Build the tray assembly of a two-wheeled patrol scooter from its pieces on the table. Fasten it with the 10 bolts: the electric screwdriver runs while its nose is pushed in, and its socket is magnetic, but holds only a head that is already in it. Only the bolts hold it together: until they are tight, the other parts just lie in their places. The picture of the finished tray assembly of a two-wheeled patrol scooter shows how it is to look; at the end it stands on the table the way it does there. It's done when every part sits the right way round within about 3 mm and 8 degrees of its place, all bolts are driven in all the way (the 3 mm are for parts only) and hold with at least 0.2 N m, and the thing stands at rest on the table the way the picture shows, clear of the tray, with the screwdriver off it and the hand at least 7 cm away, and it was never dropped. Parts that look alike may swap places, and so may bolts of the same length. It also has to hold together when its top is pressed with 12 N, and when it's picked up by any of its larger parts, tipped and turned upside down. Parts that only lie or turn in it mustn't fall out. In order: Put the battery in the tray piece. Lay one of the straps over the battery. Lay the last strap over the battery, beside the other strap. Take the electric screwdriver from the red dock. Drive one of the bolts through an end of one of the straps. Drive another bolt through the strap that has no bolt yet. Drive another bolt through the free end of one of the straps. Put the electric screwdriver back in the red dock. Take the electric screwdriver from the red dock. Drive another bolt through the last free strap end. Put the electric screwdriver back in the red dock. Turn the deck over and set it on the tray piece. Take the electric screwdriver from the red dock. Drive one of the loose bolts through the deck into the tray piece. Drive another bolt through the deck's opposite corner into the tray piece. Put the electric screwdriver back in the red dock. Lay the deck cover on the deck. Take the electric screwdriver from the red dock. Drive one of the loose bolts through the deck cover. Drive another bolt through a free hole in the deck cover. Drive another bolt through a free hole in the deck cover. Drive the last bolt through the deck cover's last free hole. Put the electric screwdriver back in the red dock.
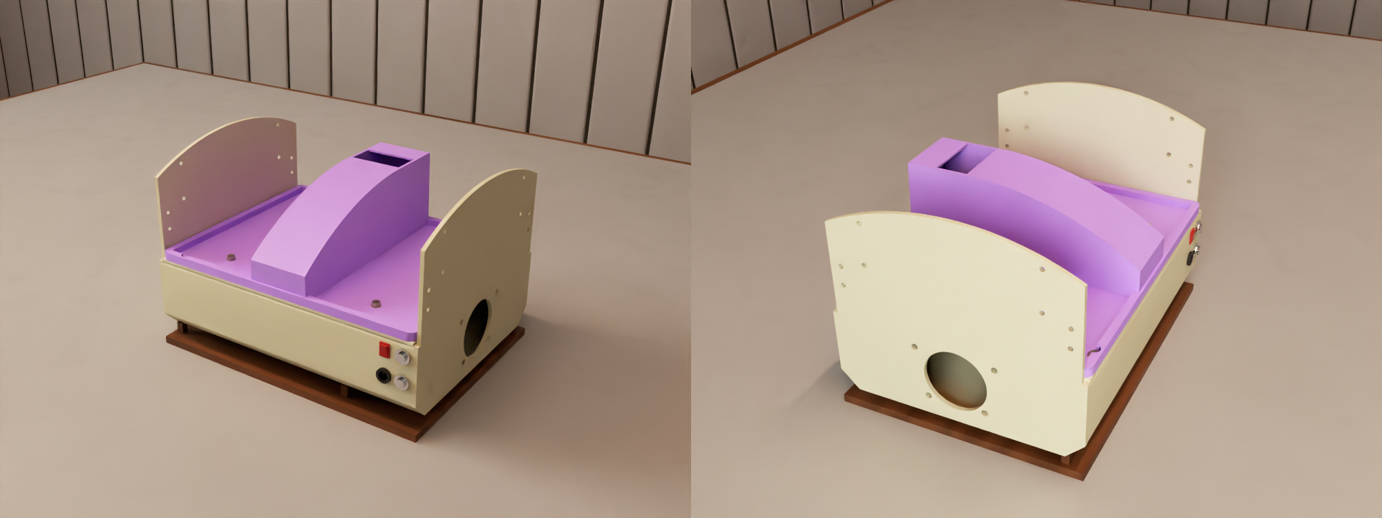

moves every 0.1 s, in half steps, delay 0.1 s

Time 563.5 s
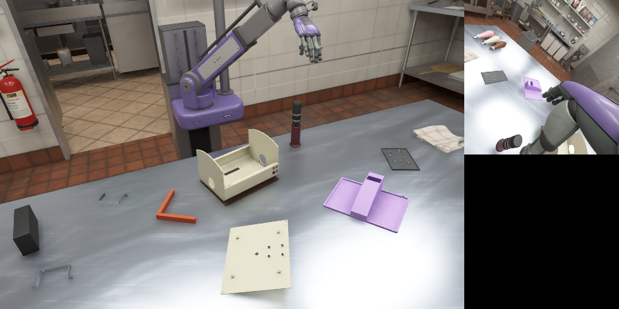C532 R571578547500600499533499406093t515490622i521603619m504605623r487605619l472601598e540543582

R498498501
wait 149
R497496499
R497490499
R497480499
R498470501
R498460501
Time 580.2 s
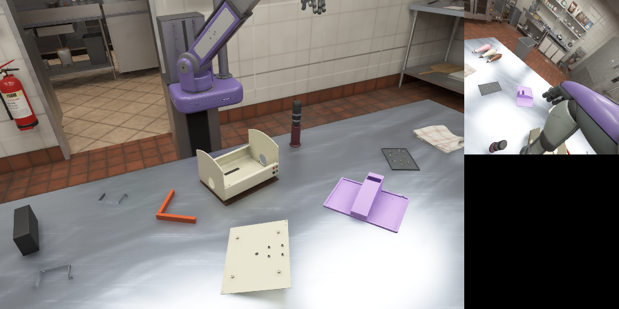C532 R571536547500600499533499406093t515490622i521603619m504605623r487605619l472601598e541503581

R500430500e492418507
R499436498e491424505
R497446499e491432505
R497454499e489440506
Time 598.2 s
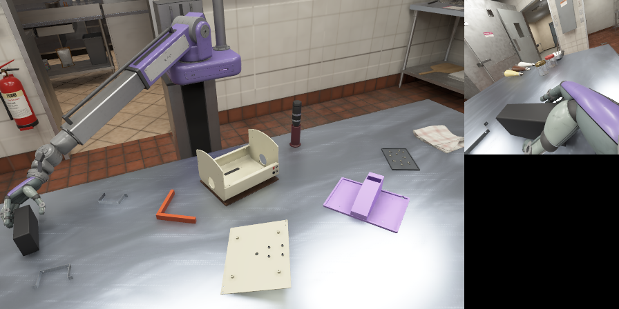C532 R331656436541551424412500452076t515502622i521593622m504593623r488593620l472594602e349626507

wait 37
Rt500501500i500499500m500499500l500505498
Rt500504500i500495501m500495500r500496500l500503499
Rt500504500i500496501
Rt500504500i500495501m500495500r500496500l501498501
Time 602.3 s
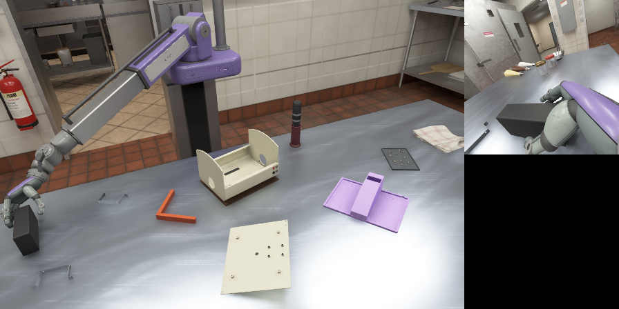C532 R331656436541551424412500452070t515505622i521589623m504589623r488591620l471597601e349626507

Rt500504500i500495500m500495500r500496500l501497501
Rm500495500r500496500l500497501
Ri500497500m500495500r500496500l500498501
Rt500502500i500495500m500495500r500496500l500501500
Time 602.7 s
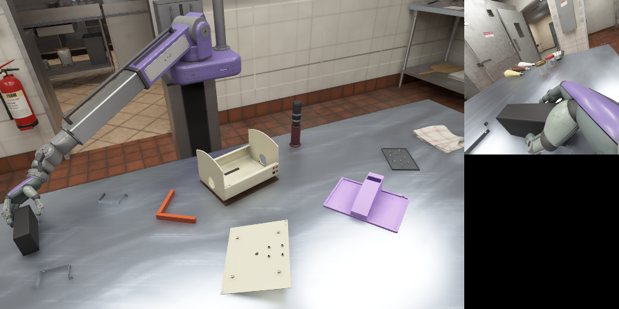C532 R331656436541551424412500452061t515508622i521584623m504584623r488587620l472594602e349626507

Rt500503500i500495500m500495500r500496500l500501500
Rt500503500m500495500r500495500l500498501
Rt500503500i500496500m500495500r500495500l500496501
Rt500503500i500495500m500494500r500495500l500496502
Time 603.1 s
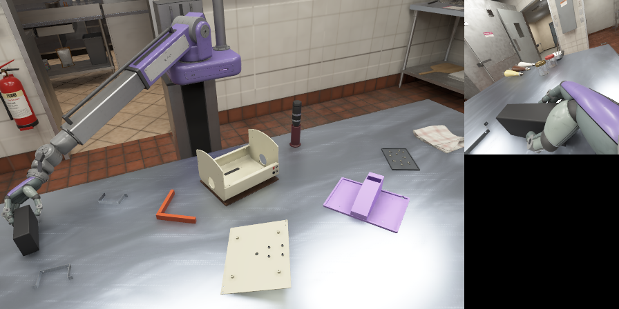C532 R331656436541551424412500452052t515512622i521579623m504577623r488580620l472592603e349626507

Rt500503500i500495500m500497500r500495500
Rt500503500i500498500m500500499r500495500l500501500
Rt500504500i500501500r500494500l500498501
Ri500501500r500497500l500496501
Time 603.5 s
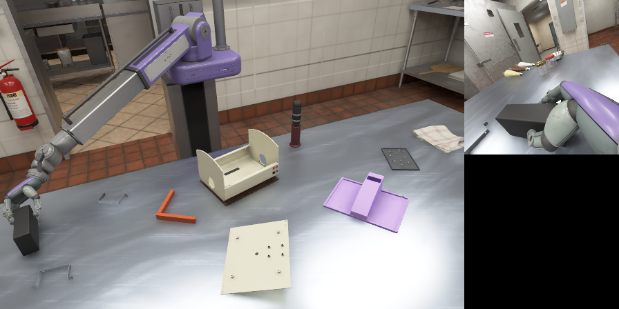C532 R331656436541551424412500452046t515515622i521576623m504577623r488575620l472590604e349626507

Rt500503500r500499500
Rt500503500l500497501
Rt499503500m500501500l500501500
Rl501500500
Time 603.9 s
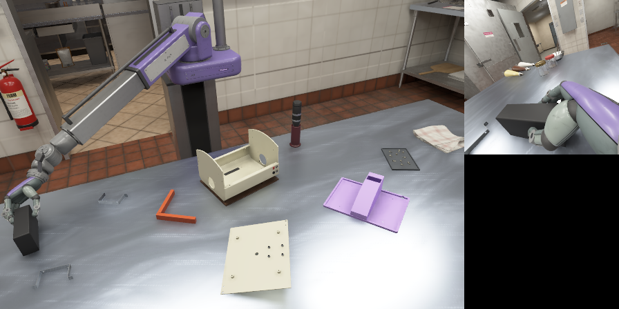C532 R331656436541551424412500452043t515519622i521577623m504577622r488576620l472586605e349626507

Rt500503500l501497501
Rt500504500
hold
Rt500503499i500497500l500496501
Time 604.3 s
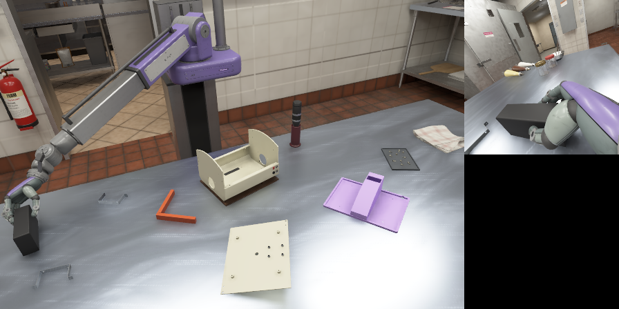C532 R331656436541551424412500452041t515521622i521577623m504578622r488576620l473584606e349626507

Rt501513496i500491499m500496499r500496499l500493501
Rt502523493i500486498m500493499r500495499l500491502
Rt503525492i500485498m500493499r500495499
Rt503526492i499485498m500493499l500496501
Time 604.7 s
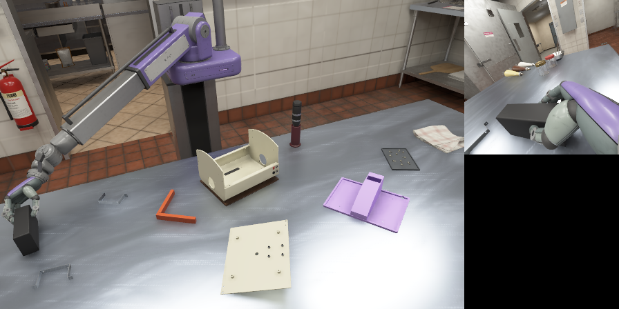C532 R331656436541551424412500452038t515523622i521575623m504576622r487575620l472576607e349626507

Rl500499500
Rt503526491l500498500
hold
Rl501498500
Rt502526491i500485497l501496500
hold
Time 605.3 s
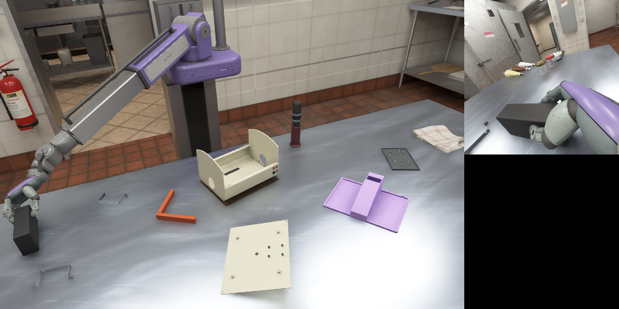C532 R331656436542551425413500452038t515523622i521575623m504575623r487575620l473575607e349626507

hold
Rl500498500
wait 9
R503494501
R503490501
R503484501
R501478502
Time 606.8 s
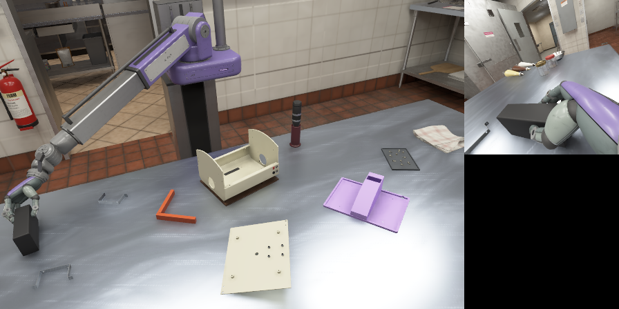C532 R331655436542551425412500452038t515523622i521575623m504575623r487575619l472575607e349625507

R501474504499498503500l500499500
R502472506499496504500
R503476509500494506500
R504482511499490511500
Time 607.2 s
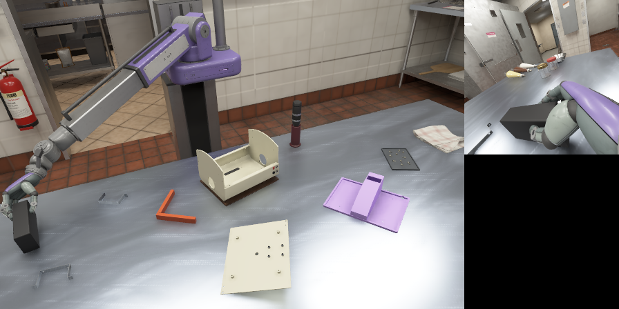C532 R331652437542552426413498450038t514523622i521575623m504575622r487575619l473575607e349622507

R504486511498488513500
R506486511498488513500
R506486511501488515500
R505488513501488515500
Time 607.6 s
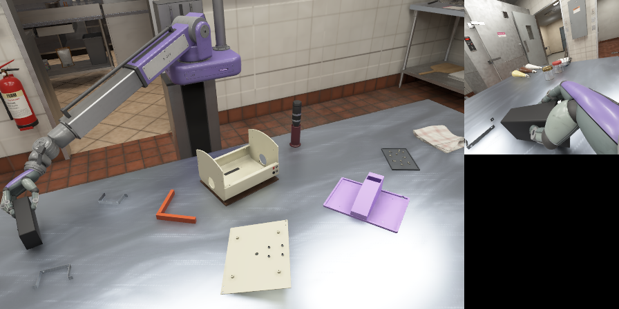C532 R333650439543557430419490443038t514523622i521575623m504575622r487575619l473575607e348619509

R505488513501488515500
R506488513501488515500i500485498
R508488512501486515500
R509488514499484517500
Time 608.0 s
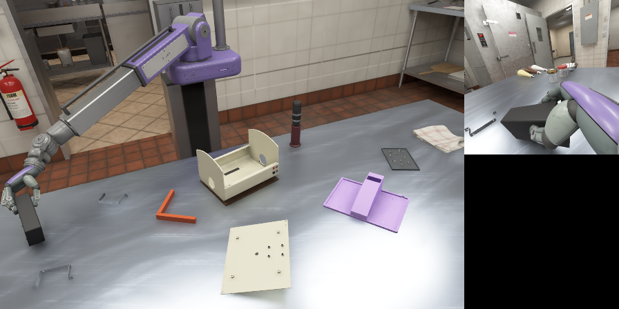C532 R334649441542562434425483436038t514523622i521575623m504575622r487575619l472575607e347617511

R510484518501480523500
R514480523502476531500
R518478528502468537500
R522476533504464543500
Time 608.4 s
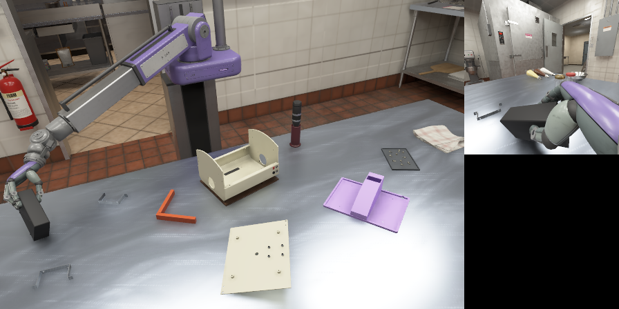C532 R336646445539571442442470424038t515523622i521575623m504575622r487575619l472574607e346614514

R525474536505460547500
R525474536503460547500
R525476536503460547500
R526476538505460547500
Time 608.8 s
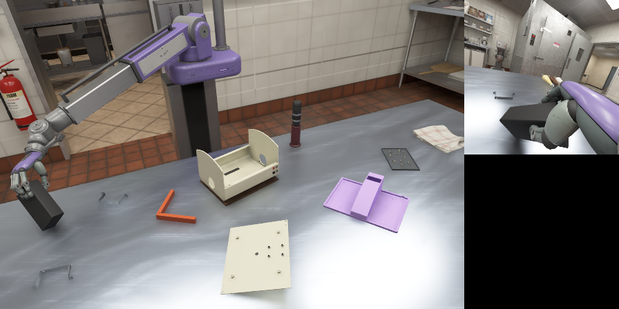C532 R341643452527584454476459412038t515523622i521575623m504575622r487574619l472574607e346607518

R530478538506460549500
R532480538504460549500
R532484538503458547500
R530486538503460547500
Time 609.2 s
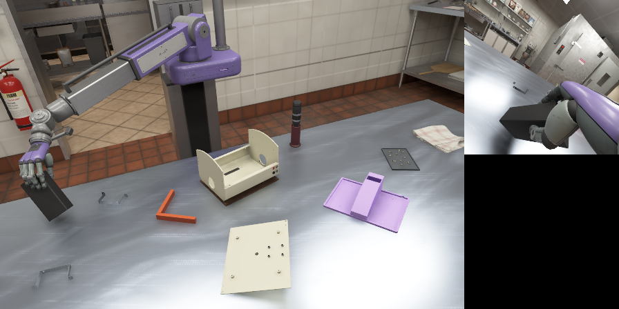C532 R346640460508592462516461409038t515523622i521575623m504575623r487574619l472574607e350599521

R531490540505460547500
R533494542505460547500
R533496542503460547500
R532500544504460549500t501526491l500498501
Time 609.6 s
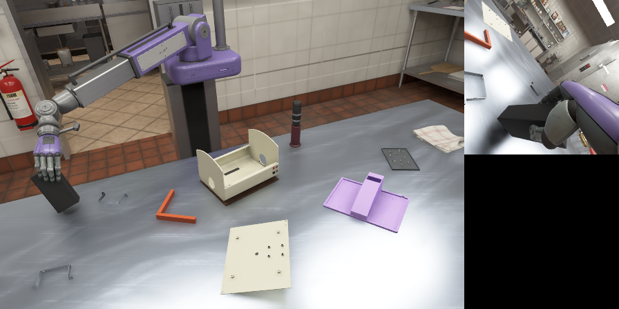C532 R351640468487593465551476417038t516523622i521575623m504575623r487574619l472574607e356594525

R529502543505462545500
R526504538503466541500
R520502529502474531500t500526491l501499500
R516500522503482522500l501501500
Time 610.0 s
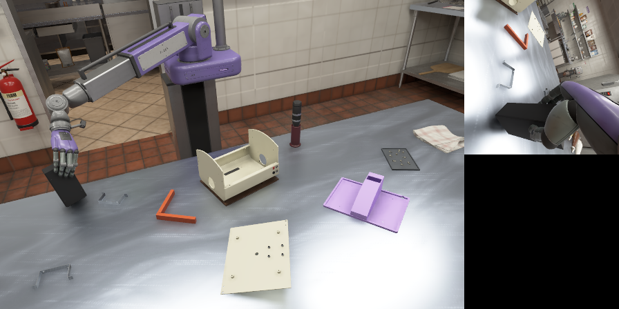C532 R355642475470588462573496432038t516523622i521575623m504575623r487574619l472573608e363592529

R509498514t499526491
R504496507499496504500
Rl500499500
R503494501500500500500
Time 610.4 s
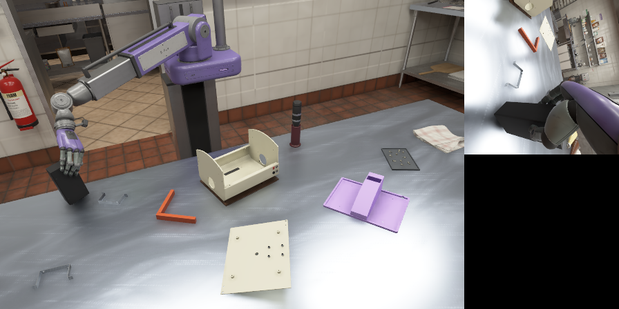C532 R356642477467586461576500435038t516523622i521575623m504575623r487574619l473575608e365591530

hold
Rt499526491m501494498l500498500
Rl500497500
Rr501497500
R501496502l500499500
R501496502499500503500t498526491
Rr500496499
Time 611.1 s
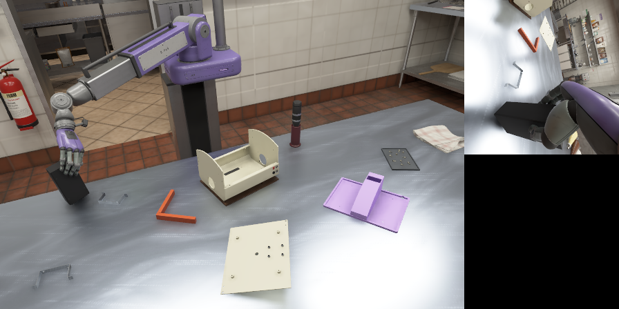C532 R356642477467587462576500435038t516523622i521575623m505575622r488574620l473573608e365591529

hold
hold
Rl501498500
Rr500497500
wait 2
Rr501496499
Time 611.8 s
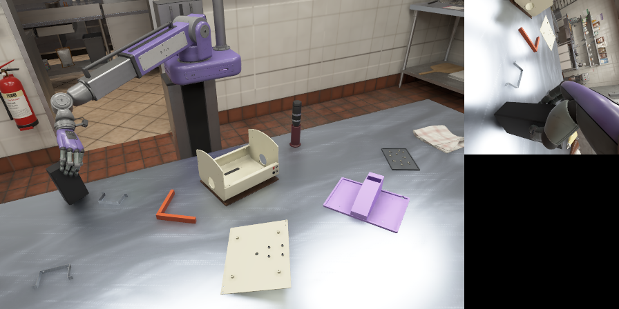C532 R356642477467586462576500435038t516522622i521575623m505575622r488574620l473573607e365591530

hold
hold
hold
Rr500497500
Rt498526491
hold
Rr500496499l500498500
hold
hold
Rl500499500
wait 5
Rr501497500
Rt498526491
R503496501
R503502503496496506500r500496499
R506506504491494510500r500495499
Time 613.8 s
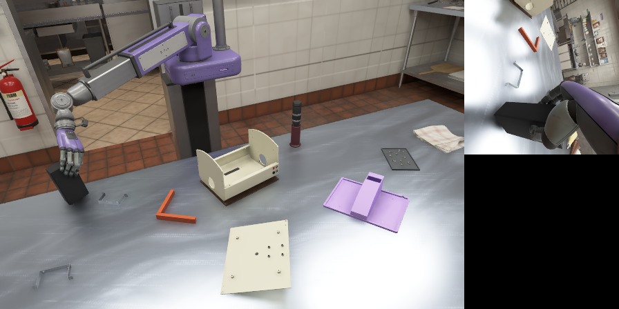C532 R356642477467586462576500435038t515523622i521575623m505575622r488574620l473574607e365592530

R504508505489492512500
R503506503491494510500r500496499
R503504503494496506500
hold
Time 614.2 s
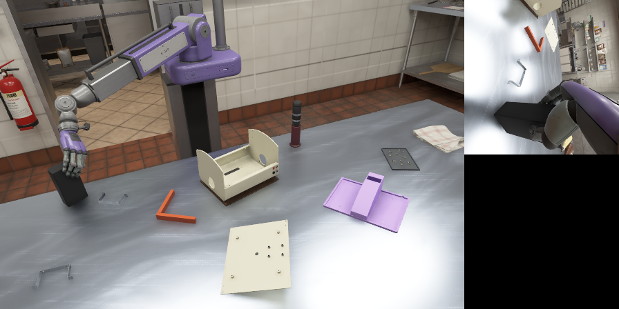C532 R356644477463581455579502439038t515523622i521575623m505575622r488574620l473574607e367595532

Rr501497500
R501494502500500500500
Rl501499500
Rr500496499
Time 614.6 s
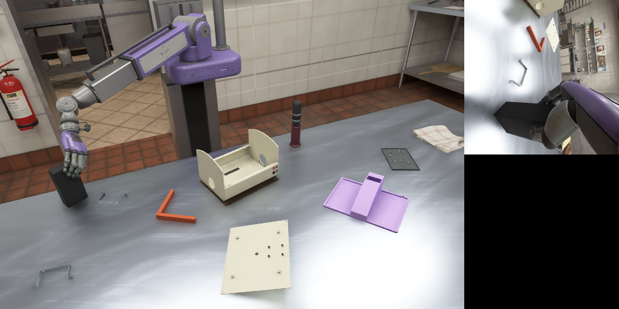C532 R356645477463581455579502439038t515523622i521575623m505575622r488575620l473574607e367595532

Rr500495499
Rl500498500
Rr500496499
hold
R503496501
R503498501r500497500
R503500501
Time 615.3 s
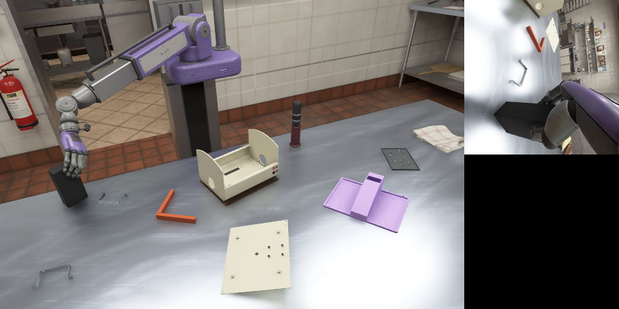C532 R356645477463581455579502439038t515523622i521575623m505575622r488574620l473574607e367595532

R503502501
R503504501r501496499
R501506502r501495499
R500496500
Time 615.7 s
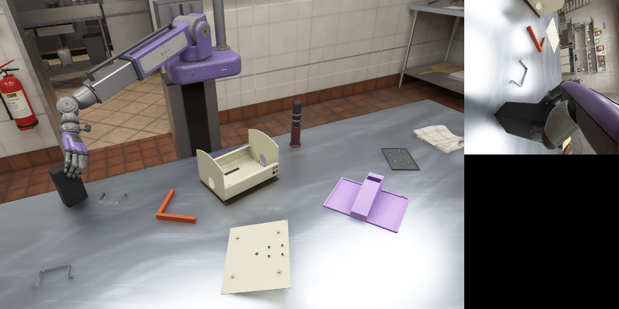C532 R356645477463581454579502439038t514523622i521575623m505575622r488574620l473574607e367596532

Rm500494498r500497500
hold
R503496501r500496499
Rt500525491r500495499
hold
Rr500496500
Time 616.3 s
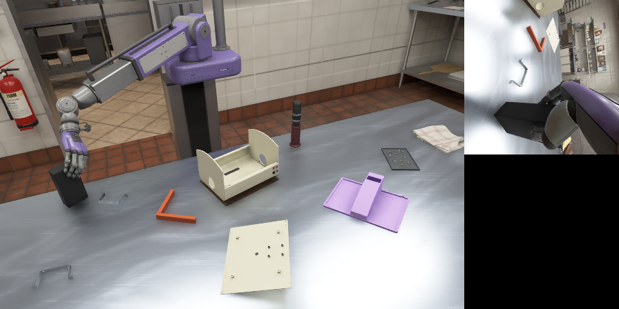C532 R357645477463581455579502439038t515522622i521575623m504575622r488574620l473574607e367595532

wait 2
R500498500t500517495i500490499m500496499r500497499
Rt500504499i500498500m500499500r500499500l500499500
Rt500499500i500501500m500501500r500501500l500501500
hold
Rt499500500i500501500m500501500r500502500l500502500
Rt499500500i500501500m500502500r500502500l500502500
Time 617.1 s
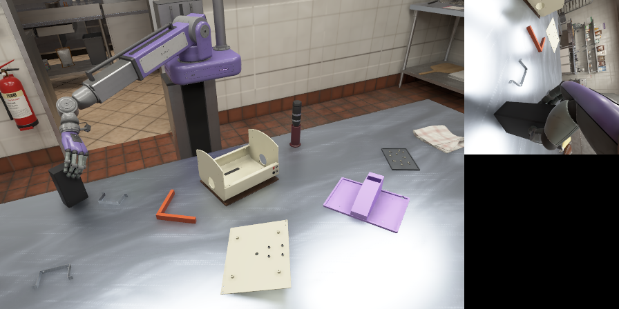C532 R356645477463581454579502439042t515520622i521577623m504576622r488576620l473576607e367595532

Rt499497500i500504500m500504500r500504500l500504500
Rt499491500i500507500m500508501r500508500l500507499
Rt500488500i500509500m500511501r500510499l500511497
Rt500489499i500510499m500512500r500510499l500511497
Rt500490500i500510499m500512500r500510499l499510497
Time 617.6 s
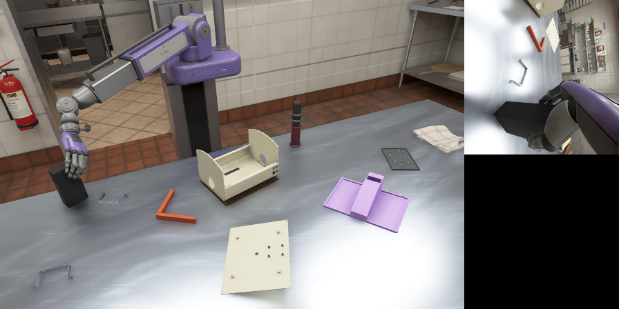C532 R356645477463581454579502439064t515509622i521587623m504588623r488586619l473587605e367596532

Rt500493500r500507500l499507498
Rm500503500
Rm500499500
Rm500498500
Ri500499500
hold
